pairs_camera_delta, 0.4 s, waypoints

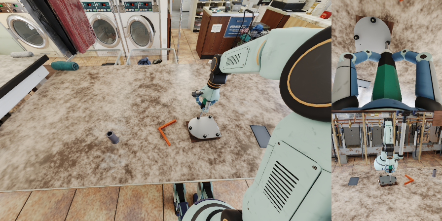R 215 -20 625, -4 63 77, 23 -75 62, 29, tips 0 -23 132, 19 9 132, -19 12 131. Base. Camera 639, 0 -62 -78

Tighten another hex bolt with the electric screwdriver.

position x=+0 y=+6 z=+6 rotation rx=-0.3 ry=-0.1 rz=+0.1 grip=-14 thumb thumb_x=+0 thumb_y=+18 thumb_z=-11 index index_x=-26 index_y=-13 index_z=-22 middle middle_x=+24 middle_y=-14 middle_z=-20 | base forward=+0 left=+0 turn_left=+0.0
